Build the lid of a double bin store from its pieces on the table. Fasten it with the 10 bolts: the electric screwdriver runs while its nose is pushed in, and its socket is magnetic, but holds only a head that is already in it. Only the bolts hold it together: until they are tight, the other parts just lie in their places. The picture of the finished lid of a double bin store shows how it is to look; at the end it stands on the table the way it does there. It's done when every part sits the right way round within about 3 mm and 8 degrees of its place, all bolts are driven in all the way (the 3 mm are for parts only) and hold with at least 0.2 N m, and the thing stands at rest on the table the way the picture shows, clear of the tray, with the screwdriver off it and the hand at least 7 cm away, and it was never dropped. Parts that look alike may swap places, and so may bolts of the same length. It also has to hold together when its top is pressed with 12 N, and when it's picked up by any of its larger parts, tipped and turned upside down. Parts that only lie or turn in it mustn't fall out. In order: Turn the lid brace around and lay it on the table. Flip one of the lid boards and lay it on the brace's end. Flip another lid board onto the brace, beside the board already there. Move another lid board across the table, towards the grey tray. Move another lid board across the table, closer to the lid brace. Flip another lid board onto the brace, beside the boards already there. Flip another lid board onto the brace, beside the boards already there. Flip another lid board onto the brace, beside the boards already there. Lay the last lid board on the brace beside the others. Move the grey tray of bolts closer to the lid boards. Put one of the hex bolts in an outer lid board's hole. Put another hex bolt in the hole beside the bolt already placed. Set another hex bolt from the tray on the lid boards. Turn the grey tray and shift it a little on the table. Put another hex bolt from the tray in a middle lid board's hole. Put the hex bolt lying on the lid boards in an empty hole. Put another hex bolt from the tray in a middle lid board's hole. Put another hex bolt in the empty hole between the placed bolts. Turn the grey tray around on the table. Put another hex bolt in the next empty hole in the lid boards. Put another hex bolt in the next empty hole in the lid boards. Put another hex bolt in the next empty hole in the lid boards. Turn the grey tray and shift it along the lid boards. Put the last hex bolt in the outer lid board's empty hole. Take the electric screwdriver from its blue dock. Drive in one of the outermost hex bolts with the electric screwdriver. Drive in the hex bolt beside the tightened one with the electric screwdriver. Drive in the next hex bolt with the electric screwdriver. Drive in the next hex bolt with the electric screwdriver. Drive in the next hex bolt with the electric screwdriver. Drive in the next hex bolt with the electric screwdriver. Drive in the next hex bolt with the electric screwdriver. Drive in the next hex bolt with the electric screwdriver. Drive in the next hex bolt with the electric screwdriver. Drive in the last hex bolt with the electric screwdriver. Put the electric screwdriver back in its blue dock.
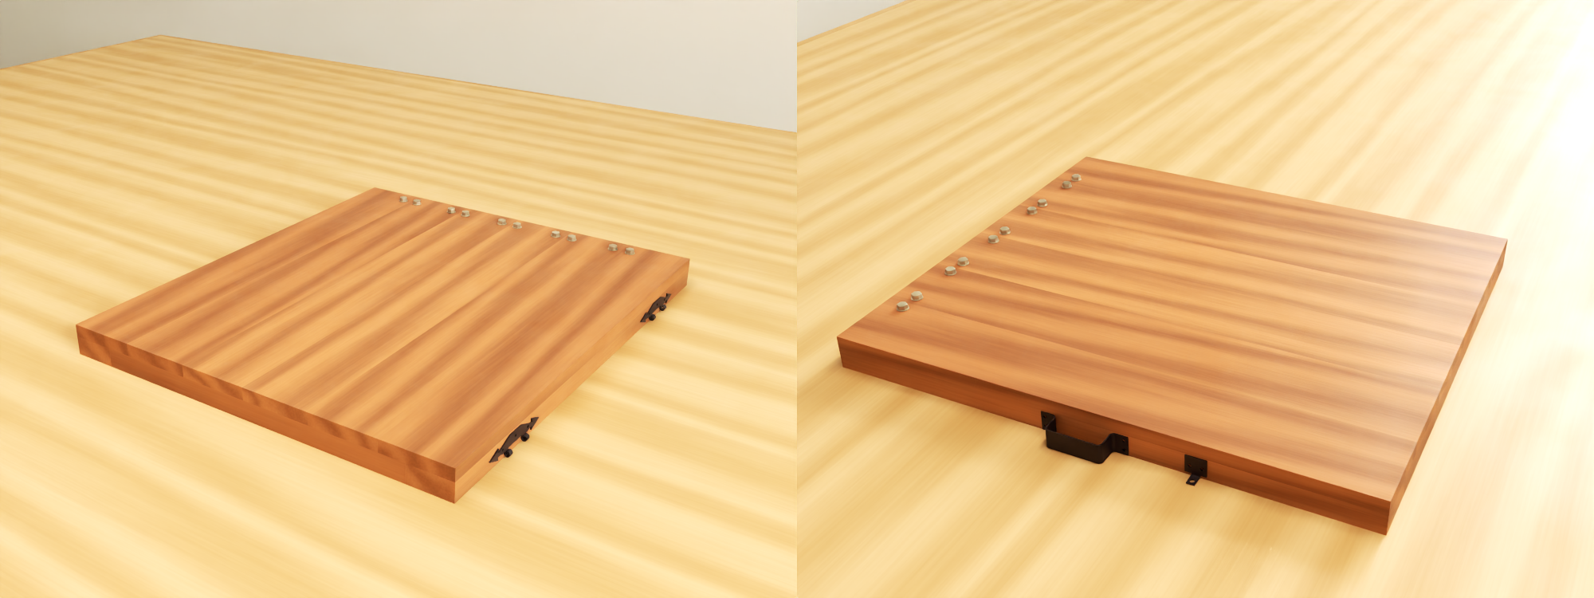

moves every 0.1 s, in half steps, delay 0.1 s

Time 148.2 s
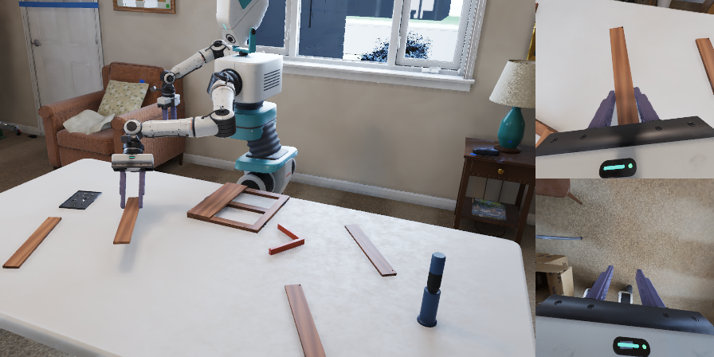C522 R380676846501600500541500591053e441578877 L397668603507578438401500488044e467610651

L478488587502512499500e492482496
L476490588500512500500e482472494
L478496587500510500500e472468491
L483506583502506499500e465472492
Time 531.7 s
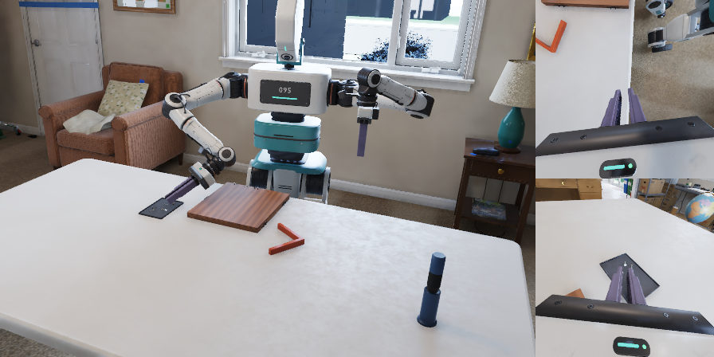C522 R416681644423551461455500589011e414610707 L587634650500600499520501598016e645597688

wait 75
R496500499
R491502496500496500500e496492503
R482504491500494500500
R473506485500492500500
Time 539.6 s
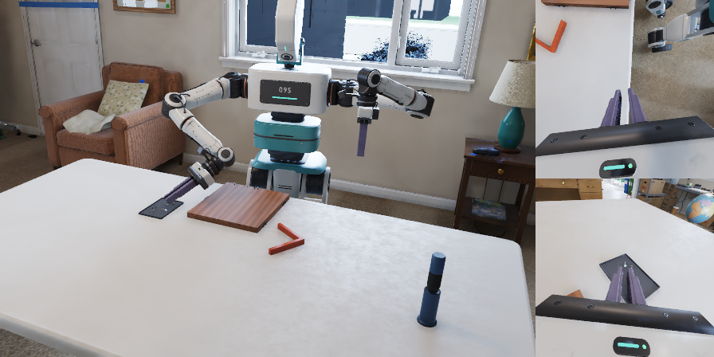C522 R415681643424551460453500588011e413609708 L587634650500600499520501598016e645597688

R466506482500490500500
R466506482500488500500
R470508483500488500500
R473510487500492500500
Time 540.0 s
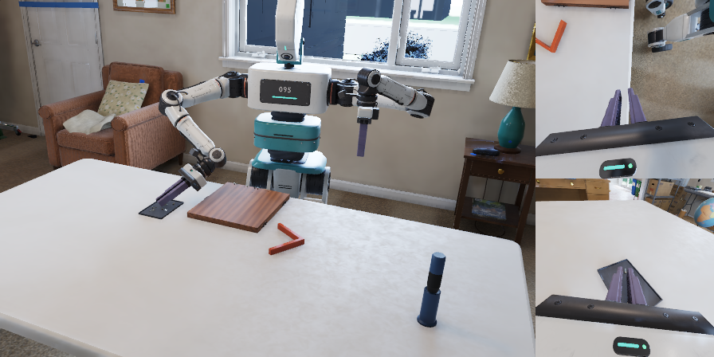C522 R408683640427551454447499585011e409608712 L587634650500600499520501598016e645597688

R480512490500494500500
R489514496
R498510500
R504504497
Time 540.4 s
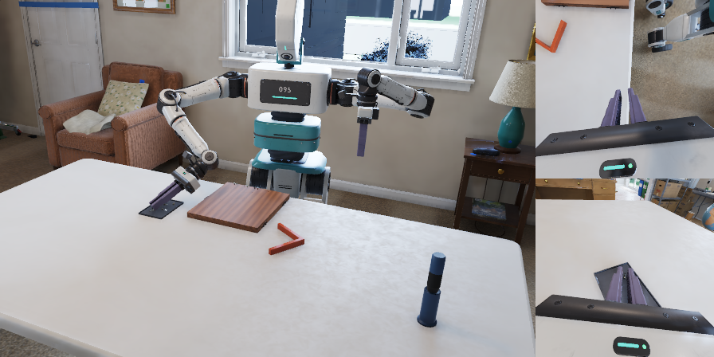C522 R404685638428550452444499583011e408608713 L587634650500600499520501598016e645597688

R503500495
R503500495
R503498495
R504496497
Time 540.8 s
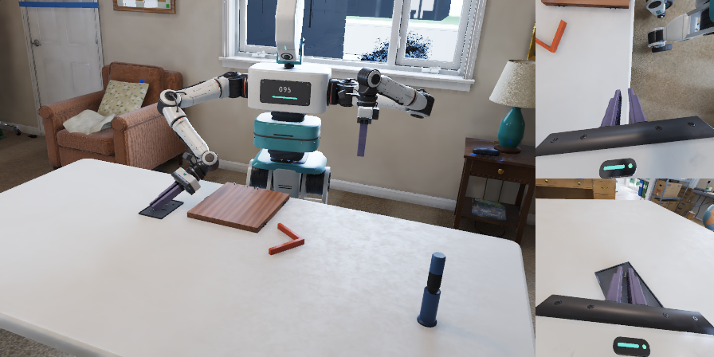C522 R405686637428550452444499583011e409609712 L587634650500600499520501598016e645597688

R504492501498502500500
R511488504500504500500
R523484512500512500500
R543484520500522500500
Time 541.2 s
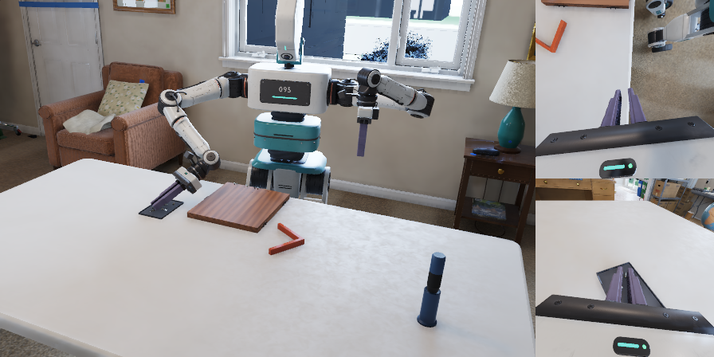C522 R406684637428550453445500584011e409609712 L587634650500600499520501598016e645597688

R550490525500526500500e541508459
R540492519500520500500
R523494512500514502500e526496477
R509498506
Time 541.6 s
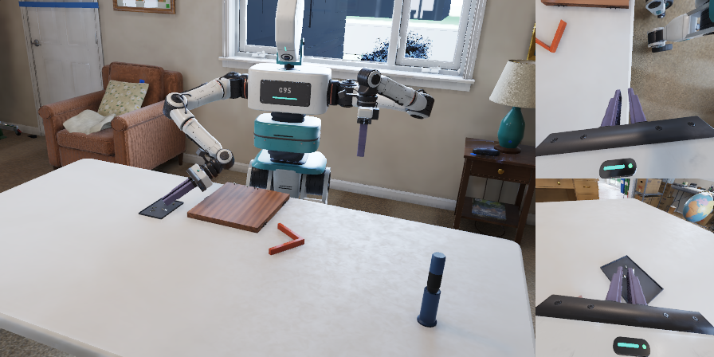C522 R416681642421551466460500592011e418610703 L587634650500600499520501598016e645597688

R502498502500502500500
hold
hold
hold
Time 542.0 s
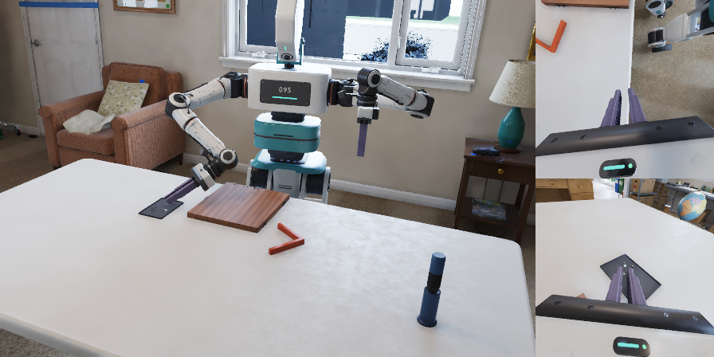C522 R417681642420550467462500592011e418609703 L587634650500600499520501598016e645597688

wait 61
R491502496500496500500
R480504492500490500500
R467508486500484500500
R455512480500480500500
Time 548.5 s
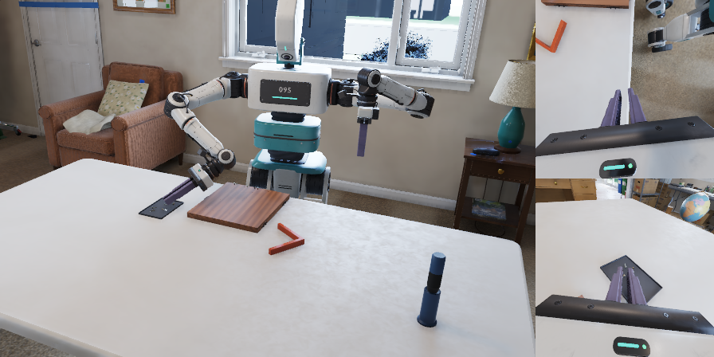C522 R414681641421550464459500591011e416609705 L587634650500600499520501598016e645597688

R455510480500480500500
R464508485500484500500
R478506492500490500500
R489504498
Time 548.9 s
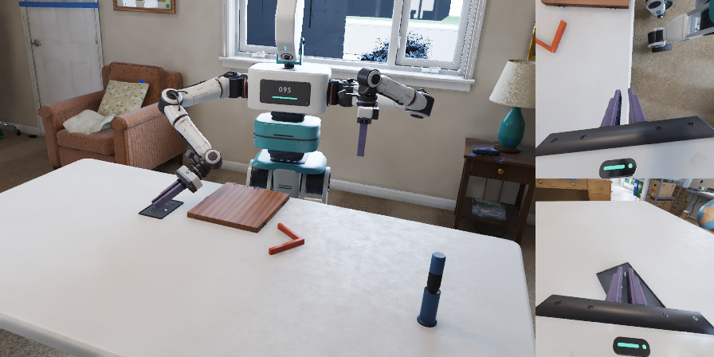C522 R405684638427550454446499584011e410607711 L587634650500600499520501598016e645597688

R498510500500498500500
R500516500
R502514498
R502512498
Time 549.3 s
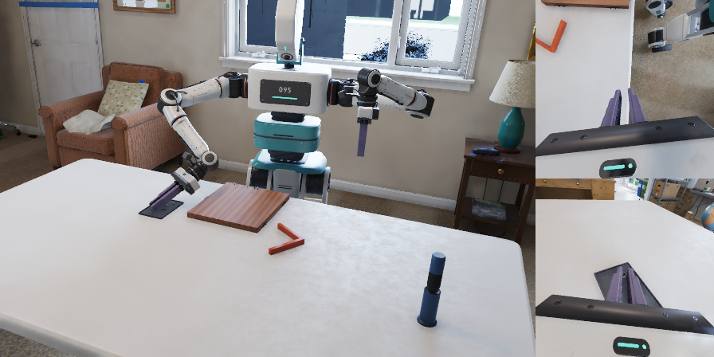C522 R404686637428550452445499583011e409608711 L587634650500600499520501598016e645597688

hold
R500506500
hold
hold
hold
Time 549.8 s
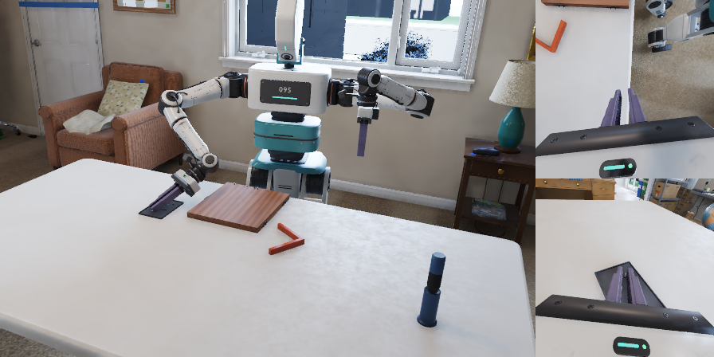C522 R404687637428550452445500583011e409609711 L587634650500600499520501598016e645597688

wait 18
R500506502502500498489
hold
hold
hold
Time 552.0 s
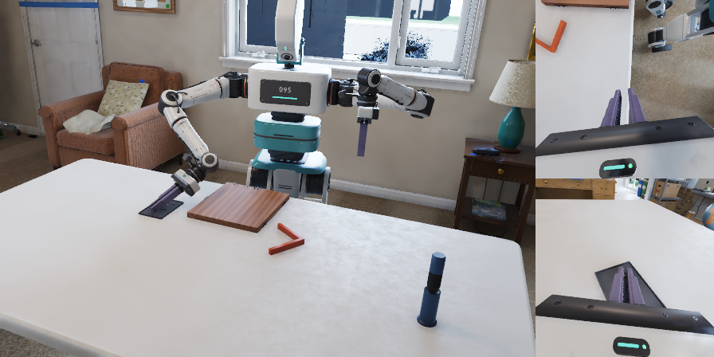C522 R404687637428550452445500583006e409609711 L587634650500600499520501598016e645597688

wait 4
R500500502
R500490502
R507478503e496482501
R516468509501500496500
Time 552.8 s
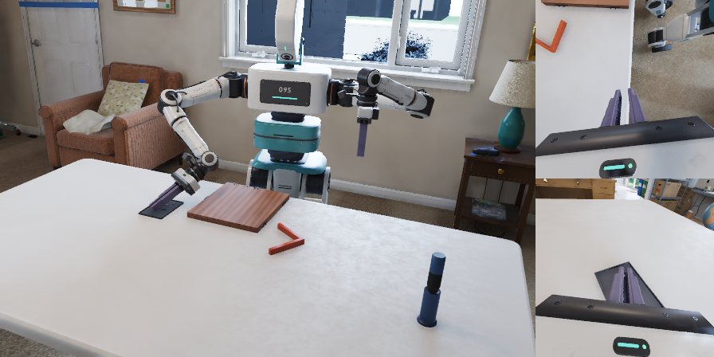C522 R405684637428551452444500583006e409607712 L587634650500600499520501598016e645597688

R533470524506502491500
R557478542511504484500
R575486553512506479500
R580492556514506477500e502486498
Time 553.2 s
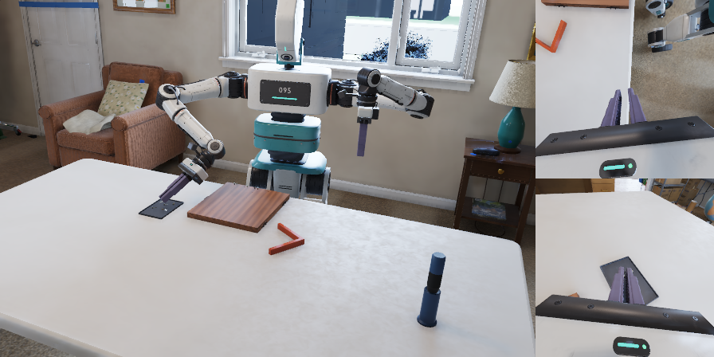C522 R417679645434562457446501584006e407603713 L587634650500600499520501598016e645597688

R582496557514504477500 Le500500500
R588500556513504475500
R591500558515506475500e510496488
R591496560517506474500 Le500500500
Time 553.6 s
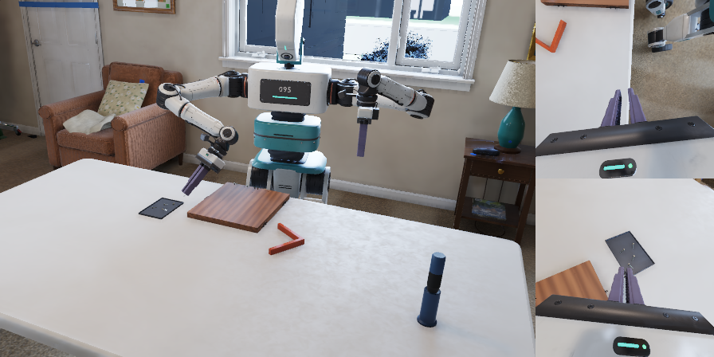C522 R433679656444575465448502586006e408602712 L587634650500600499520501598016e645598688

R591496560515504475500
R586498557514504477500e513502485
R584494553514504477500 Le500498500
R586494557515504475500
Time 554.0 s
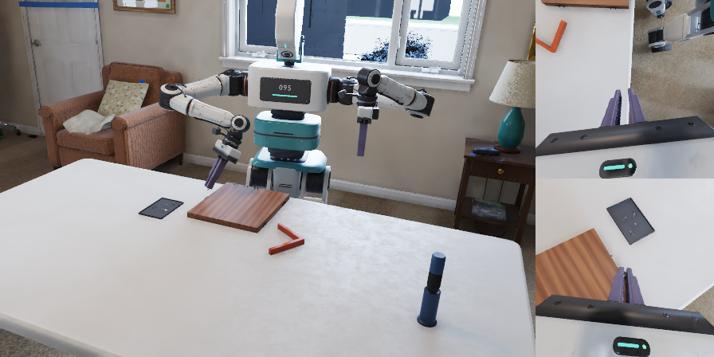C522 R455677670460589476452502588006e412602708 L587634650500600499520501598016e645597688

R589494558515504475500e517506482
R589494558515506475500
R584496555514504477500
R575502551512504479500
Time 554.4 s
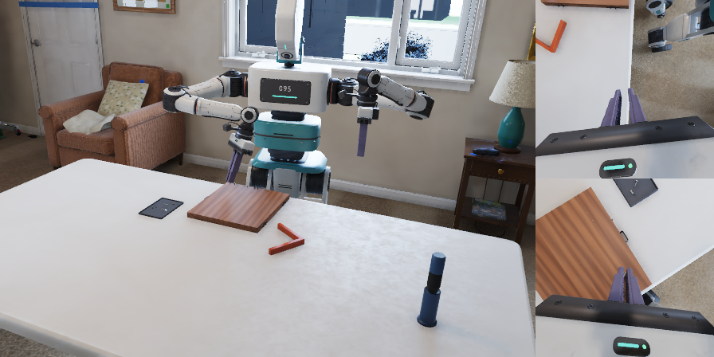C522 R472676682475596486455501589006e415603705 L587634650500600499520501598016e645598688

R559512540511504482500
R535520522506502489500
R514524509503500495500
R505522503
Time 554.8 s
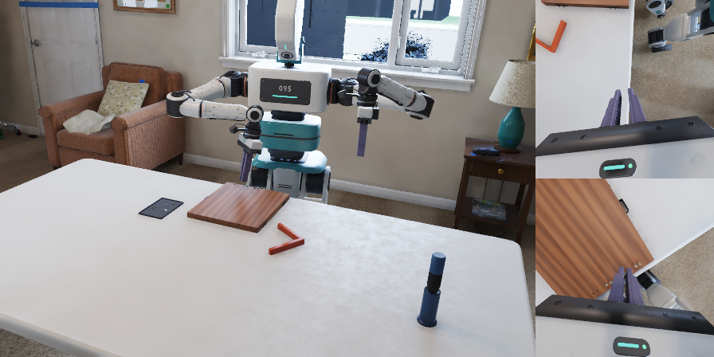C522 R483679689485599493456500590006e418607703 L587634650500600499520501598016e645598688

R502516500500500498500
hold
hold
hold
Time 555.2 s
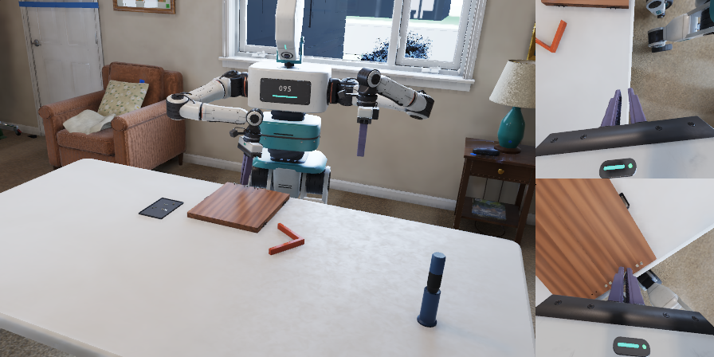C522 R483681689486599493456500590006e418610703 L587634650500600499520501598016e645598688

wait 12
R500502500
R500506502
R500508502
R500508502
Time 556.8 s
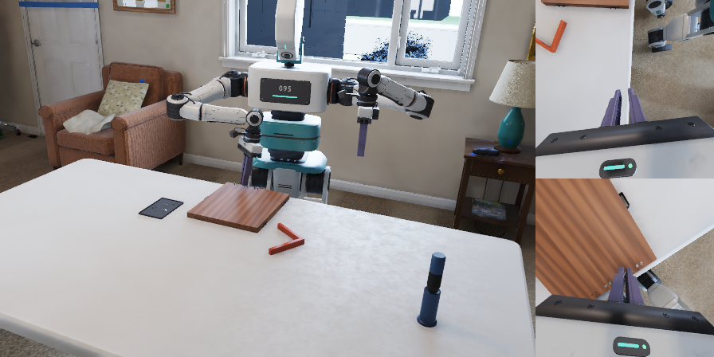C522 R483682689486599493456500590006e418610703 L587634650500600499520501598016e645598688

R500510502
hold
R503508504
hold
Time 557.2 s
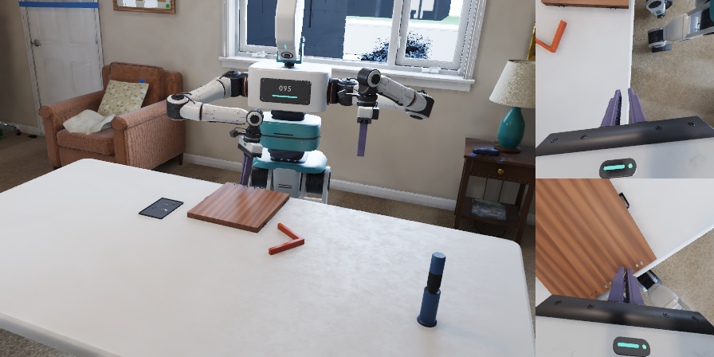C522 R483682689485599492456501590006e419610703 L587634650500600499520501598016e645598688

R505506505
R507506505
R504506501504500497500
R504506501504500491500
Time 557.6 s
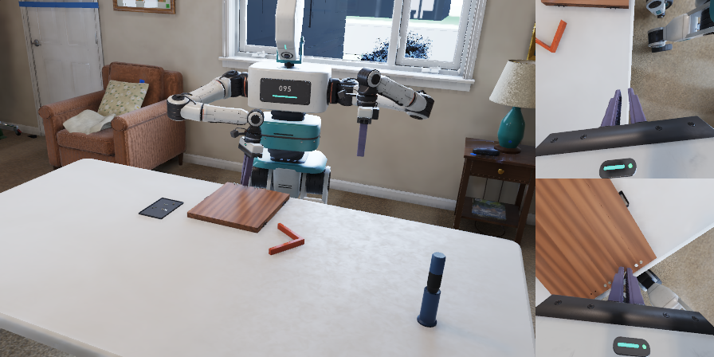C522 R484682690485599493456500590006e419610703 L587634650500600499520501598016e645598688

R502506502509500482500
R502508502511500475500
R500508500513500473500
R500506500513500471500
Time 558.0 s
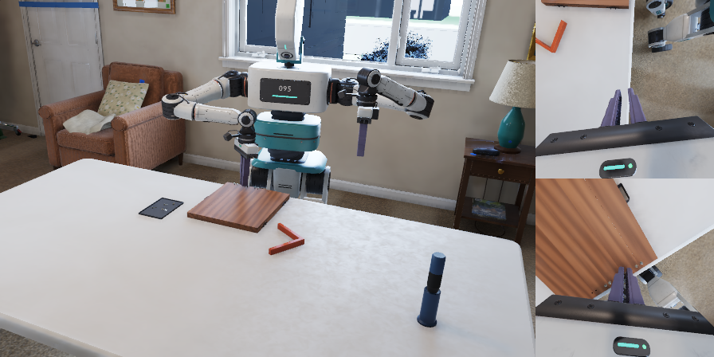C522 R483683689498600500456500590006e413611708 L587634650500600499520501598016e645598688

R500506500513500473500
R500504500511500475500
R500504500510500478500
R498502498508500480500
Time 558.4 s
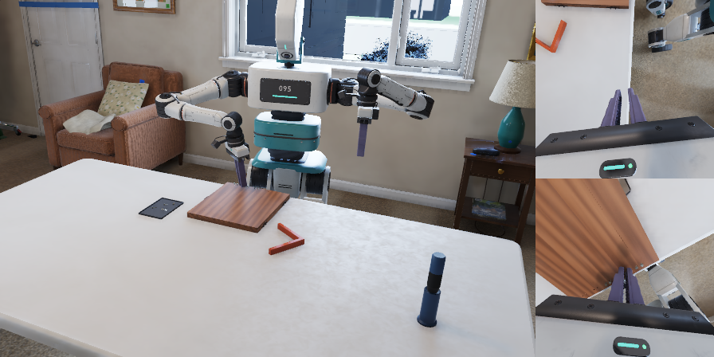C522 R483683689520597510456500590006e404613720 L587634650500600499520501598016e645598688

R500502498506500487500
R500504500503500493500
R500506500
R500506500
